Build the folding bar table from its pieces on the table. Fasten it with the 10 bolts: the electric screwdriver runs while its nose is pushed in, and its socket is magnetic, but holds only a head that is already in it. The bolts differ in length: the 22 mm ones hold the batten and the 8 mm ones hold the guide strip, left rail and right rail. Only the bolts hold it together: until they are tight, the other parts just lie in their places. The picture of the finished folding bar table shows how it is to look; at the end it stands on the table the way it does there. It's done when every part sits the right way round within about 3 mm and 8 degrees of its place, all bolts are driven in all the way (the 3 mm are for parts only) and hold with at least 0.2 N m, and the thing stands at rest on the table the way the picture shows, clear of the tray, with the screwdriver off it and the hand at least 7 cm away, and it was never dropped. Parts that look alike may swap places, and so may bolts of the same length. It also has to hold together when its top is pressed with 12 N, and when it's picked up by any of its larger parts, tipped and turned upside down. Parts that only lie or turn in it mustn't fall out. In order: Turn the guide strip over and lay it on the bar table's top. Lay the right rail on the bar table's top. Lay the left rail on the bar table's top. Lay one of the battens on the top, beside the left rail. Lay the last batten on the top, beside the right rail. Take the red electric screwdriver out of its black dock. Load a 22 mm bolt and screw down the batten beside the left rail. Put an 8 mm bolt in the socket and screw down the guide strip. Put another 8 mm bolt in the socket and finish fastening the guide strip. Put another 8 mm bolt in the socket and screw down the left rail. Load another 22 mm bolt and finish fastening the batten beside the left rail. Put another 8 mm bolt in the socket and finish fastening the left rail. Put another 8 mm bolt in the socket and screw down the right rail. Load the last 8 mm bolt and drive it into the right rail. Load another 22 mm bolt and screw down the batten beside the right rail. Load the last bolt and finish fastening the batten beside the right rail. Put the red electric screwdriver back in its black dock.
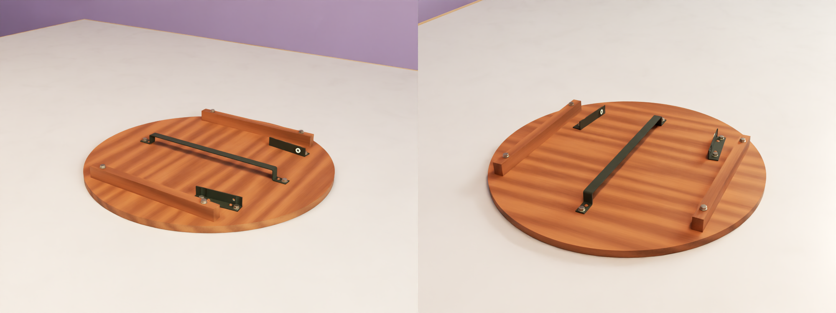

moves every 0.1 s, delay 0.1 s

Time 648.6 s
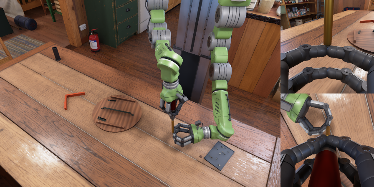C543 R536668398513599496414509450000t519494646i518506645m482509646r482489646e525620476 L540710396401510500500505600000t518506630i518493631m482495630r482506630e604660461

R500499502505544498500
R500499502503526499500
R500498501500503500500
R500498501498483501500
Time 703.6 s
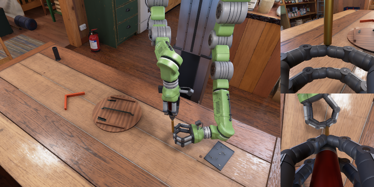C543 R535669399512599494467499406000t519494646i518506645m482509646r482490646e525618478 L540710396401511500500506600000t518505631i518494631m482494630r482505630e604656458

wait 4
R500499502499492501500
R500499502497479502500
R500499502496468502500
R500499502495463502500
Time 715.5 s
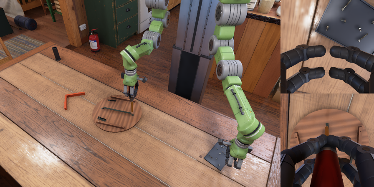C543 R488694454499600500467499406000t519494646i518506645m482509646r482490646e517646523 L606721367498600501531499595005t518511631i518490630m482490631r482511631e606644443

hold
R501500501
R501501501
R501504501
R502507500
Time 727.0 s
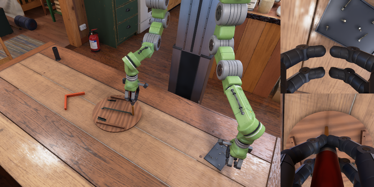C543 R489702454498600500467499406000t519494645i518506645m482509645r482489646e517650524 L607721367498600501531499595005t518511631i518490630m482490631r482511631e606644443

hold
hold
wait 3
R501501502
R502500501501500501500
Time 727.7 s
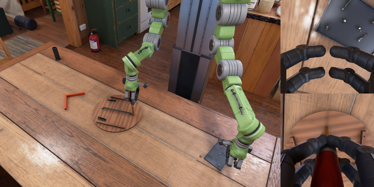C543 R489702454498600500467499406000t519494645i518506645m482509645r482489646e517650524 L607721367498600501531499595005t518511631i518490630m482490631r482511631e606644443

R505499499503500504500
R509499496505500507500
R513501493507500509500
R515502491508500511500
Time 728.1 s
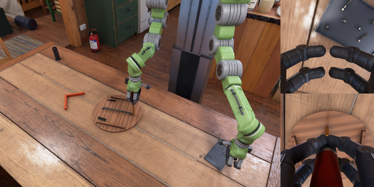C543 R491702453492600504467502406000t519494645i518506645m482509646r482489646e518649522 L606721367498600501531499595005t518511631i518490630m482490631r482511631e606644443

R515503490509500512500
R515504490508500512500 L500499501
R514504492507500511500
R511504494506500509500
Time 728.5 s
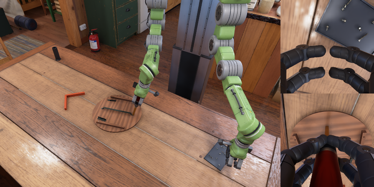C543 R498703448473595518466508406000t519494645i518506645m482509645r482489646e521647513 L607721367498600501531499595005t518511631i518490630m482490631r482511631e606644443

R508502496504500506500
R505499497502500504500
R503495499501500502500
R501491500
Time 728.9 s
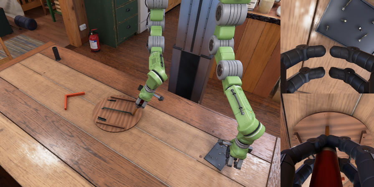C543 R500704446467592522466510407000t519495645i518506645m482509646r482489646e523646509 L606721367498600501532499595005t518511631i518490630m482490631r482511631e606644443

R501490500500500501500
R500490501
R500490501500500500500
R500492501
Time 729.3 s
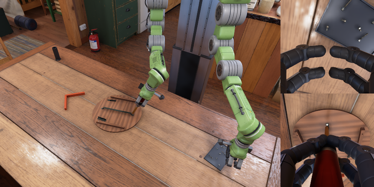C543 R500700446466592522466510407000t519495645i518506645m482509646r482489646e523644508 L607721367498600501531499595005t518511631i518490630m482490631r482511631e606644443

hold
hold
hold
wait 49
R500497502 L500497501
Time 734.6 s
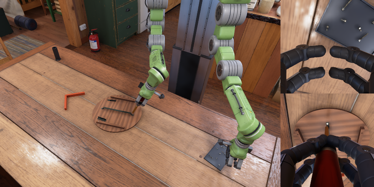C543 R500699446467592522466510407000t519495645i518506645m482509646r482489646e523644508 L607721367498600501531499595005t518511631i518490630m482490631r482511631e606644443

R500491502 L500491501e500492499
R500482501 L500482501e500483499
R500475501 L500475502e500475499
R500472502 L500472502e500473499
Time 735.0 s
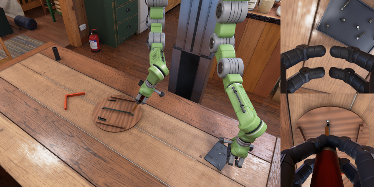C543 R500694446467592522466510407000t519495645i518506645m482509646r482489646e523640508 L607716367498600501532499595005t518511631i518490630m482490631r482511631e606641443

R500472502e500474499 L500472502e500472499
R500475501 L500475501e500475499
R500482501 L500483502
R500490501 L500491501
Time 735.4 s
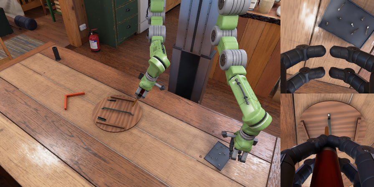C543 R500684446467592522466510407000t519495645i518506645m482509646r482489646e523630508 L607706367498600501531499595005t518511631i518490630m482490631r482511631e606630443

hold
hold
hold
hold
hold
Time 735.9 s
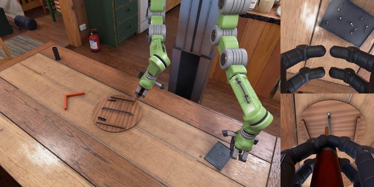C543 R500682446467592522466510407000t519495645i518506645m482509646r482489646e523628508 L607705367498600501531499595005t518511631i518490630m482490631r482511631e606629443

hold
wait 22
R499497500499500499500 L499502502
R499495497498500497500 L499506502
R498491491496500493500 L499513502
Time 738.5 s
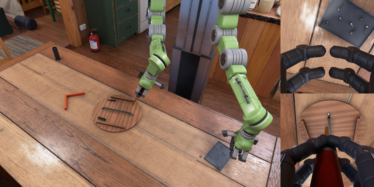C543 R500682446468592522466510407000t519495645i518506645m482509646r482489646e523628508 L607706367498600502532499595005t518511631i518490630m482490631r482511631e606629443

R497488486494500490500 L500520501
R496485481492501488500 L500528502
R495483477490501485500 L500533502499499500500
R495481475489500484500 L499534502
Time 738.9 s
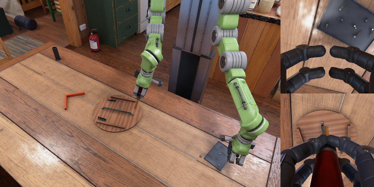C543 R500678438482597513466507406000t519495645i518506645m482509646r482489646e520626506 L606715367498600502531499595005t518511631i518490630m482490631r482511631e606632442

R495481475489500484500 L499533502
R496483478490500485500 L499528502
R496485482491500487500 L499522501
R497489488493500491500 L500514501
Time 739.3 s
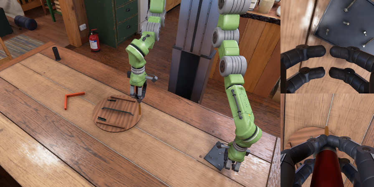C543 R498670426506600498467500406000t519495645i518506645m482509646r482489646e513622500 L606730367498600501530499595005t518511631i518490630m482490631r482511631e606636438

R498492493496500494500 L500508502
R500495497498500497500
hold
hold
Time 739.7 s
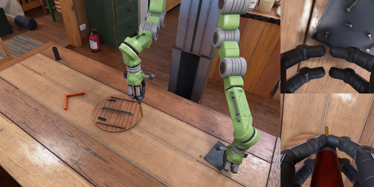C543 R498669424512599494467498406000t519495645i518506645m482509646r482489646e512621499 L606732368498600501530500595005t518511631i518490630m482490631r482511631e606637438

L500499501
R499499502
hold
hold
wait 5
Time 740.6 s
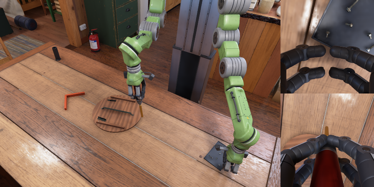C543 R498669424511599494467498406000t519495645i518506645m482509645r482489646e512621499 L606732367498600501530500595005t518511631i518490630m482490631r482511631e606637438

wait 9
L499500502500499500500
L497502502
L495505503500497500500
L495507504499496500500
L495508504499497500500
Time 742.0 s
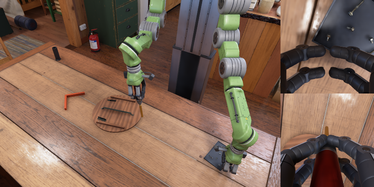C543 R498669424511599494467498406000t519495645i518506645m482509645r482489646e512621499 L605734368498600501527500596005t518511631i518490630m482490631r482511631e605637438

L496507503500498500500
L498505502
L499504502500499500500
L500502502
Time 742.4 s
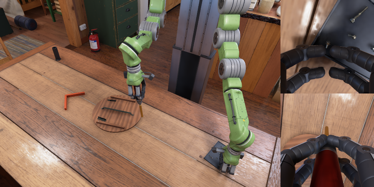C543 R498669424511599494467498406000t519495645i518506645m482509645r482489646e512621499 L604737368498600501525499597005t518511631i518490630m482490631r482511631e605638437

L500501502
hold
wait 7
Lt500495500i500505500m500505500r500495500
hold
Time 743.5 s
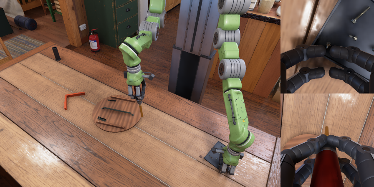C543 R498669424511599494467498406000t519495645i518506645m482509645r482489646e512621499 L604738368498600501525500597004t518510631i518490630m482490631r482510631e605638437

Lt500495500i500505500m500505500r500495500
Lt501499499i500502499m500503498r500497498
L500500502
L500501502t500498498i500503498m500503498r500497498
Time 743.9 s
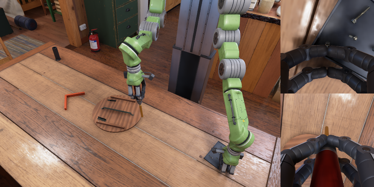C543 R498669424511599494467498406000t519495645i518506645m482509645r482489646e512621499 L604738368498600501525500597000t518507631i518493631m482493631r482507631e605638437

L500502501t500498499
L500502501
L500503502
hold
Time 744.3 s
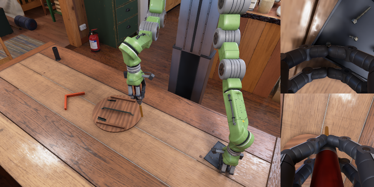C543 R498669424511599494467498406000t519495645i518506645m482509645r482489646e512621499 L604739368498600501525500597000t519507631i518494630m482494630r482506631e605638436

hold
hold
Li500502500
hold
hold
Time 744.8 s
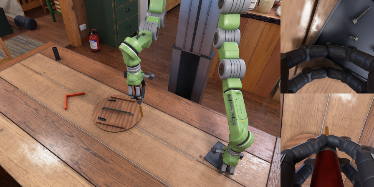C543 R498669424511599494467498406000t519495645i518506645m482509645r482489646e512621499 L604739368498600500525500597000t519507631i518494630m482494631r482506631e605638436

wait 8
L500502502
hold
L500500502
L500497502t500497498r500497498
L500493502t500497499
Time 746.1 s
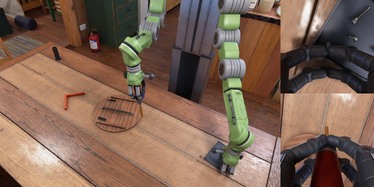C543 R498669424511599494467498406000t519495645i518506645m482509645r482489646e512621499 L604738369498600501525500597000t519507631i518493631m482494631r482506631e605638436

L500488501i500503499
L500486502i500504498r500497499
L499487501
L499491502
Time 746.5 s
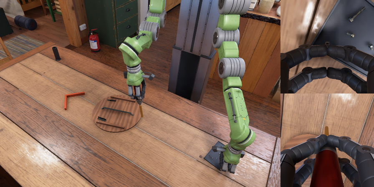C543 R498669424511599494467498406000t519495645i518506645m482509645r482489646e512621499 L604734369498600501525500597000t519506631i518493631m482494631r482506630e605638438

hold
hold
hold
hold
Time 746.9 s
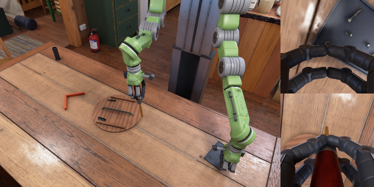C543 R498669424511599494467498406000t519495645i518506645m482509645r482489646e512621499 L603733369498600501525500597000t519506631i518493631m482494631r482506631e605637439

hold
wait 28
L499498502t500497498i500506496m500506497r500494497
L498496502500500501500t500495496i500509494m500509495r500492495
L494493505500500503500i500510494r500491495
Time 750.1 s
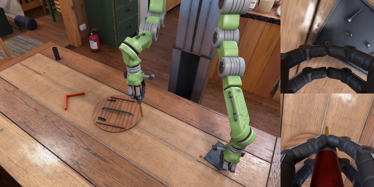C543 R498669424511599494467498406000t519495645i518506645m482509645r482489646e512621499 L603733369498600501525500597000t519506631i518493631m482494631r482506631e605637439

L487491508501499506500
L478491514502498510500
L469489518503498514500
L462490522503498516500
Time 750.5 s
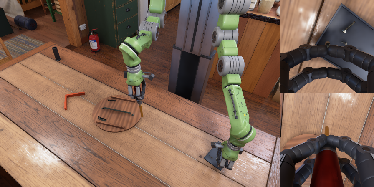C543 R498669424511599494467498406000t519495645i518506645m482509645r482489646e512621499 L598730371490599502523500597000t519506631i518494631m482494630r482506630e605637442

L456491524503498519500
L453492526504497521500
L453492526504497521500
L453493526504497521500
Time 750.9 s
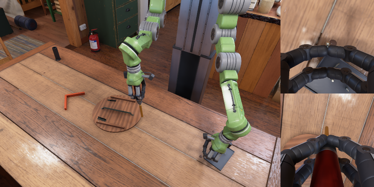C543 R498669424511599494467498406000t519495645i518506645m482509645r482489646e512621499 L578726382462592506519502598000t519506631i518494631m482494630r482506630e604637451

L453493527503497522500
L453493527503497522500
L453493527502497522500
L452493526502497522500
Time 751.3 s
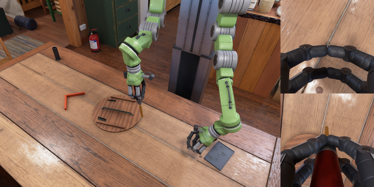C543 R498669424511599494467498406000t519495645i518506645m482509645r482489646e512621499 L560723391440580507515502599000t519506631i518494631m482494630r482506630e603639456

L452494526502497522500
L452494527502497522500
L453494528501497522500
L453494528501497522500
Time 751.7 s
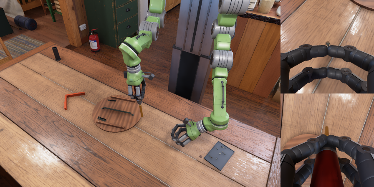C543 R498669424511599494467498406000t519495645i518506645m482509645r482489646e512621499 L540720401419559506510503599000t519506631i518494631m482494630r482506630e602643463

L453494527500497522500
L454494527500497522500
L457494525500497520500
L463493522500497517500
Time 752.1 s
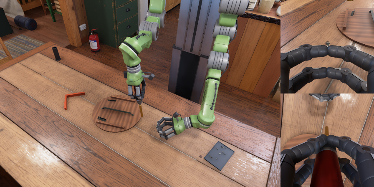C543 R498669424511599494467498406000t519495645i518506645m482509645r482489646e512621499 L520718412406533503505505600000t519506631i518494631m482494630r482506630e599648467

L470493517500498514500
L479494512500498510500
L488495508500499506500
L495496505500500503500
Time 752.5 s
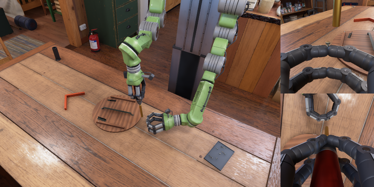C543 R498669424511599494467498406000t519495645i518506645m482509645r482489646e512621499 L507715418401514500501505600000t519506631i518494631m482494630r482506630e596652468

L498497502500500502500
hold
hold
L500499501
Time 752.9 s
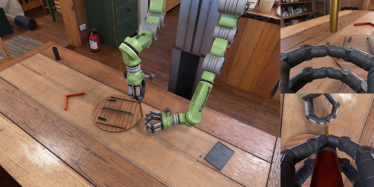C543 R498669424511599494467498406000t519495645i518506645m482509645r482489646e512621499 L505714419401511499500505600000t519506631i518494631m482494630r482506630e596653468

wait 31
Li500508495
hold
hold
hold
hold
hold
hold
hold
hold
hold
hold
hold
hold
L500499502t500492495i500511492m500511493r500489493
L499498502502500500500i500512492m500512493r500488493
L498498503504499500500m500512492r500488492
L496497505507499500500
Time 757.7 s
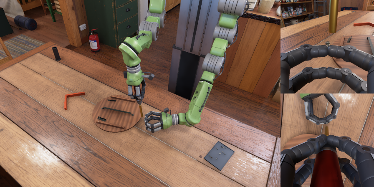C543 R498669424511599494467498406000t519495645i518506645m482509645r482489646e512621499 L505714420401511500500504600000t519506631i518494631m482494630r482506630e596652468

L495497506509499500500
L495496506509499501500
L496497505507499501500
L497498504505499500500
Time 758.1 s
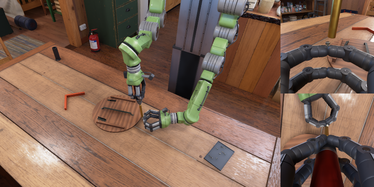C543 R498669424511599494467498406000t519495645i518506645m482509645r482489646e512621499 L503713421401510499499492600000t519506631i518494631m482494630r482506630e596652469

L499497502
L500497502501500500500
L500496501
hold
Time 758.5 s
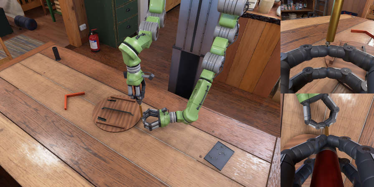C543 R498669424512599494467498406000t519495645i518506645m482509645r482489646e512621499 L502712422401510499498487599000t519506631i518494631m482494630r482506630e596652470

L500497501
hold
L500497501
hold
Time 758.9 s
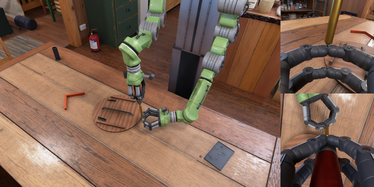C543 R498669424511599494467498406000t519495645i518506645m482509645r482489646e512621499 L502711422401511499498487599000t519506631i518494631m482494630r482506630e596652470

L500498501
hold
L500498502
hold
L500498502
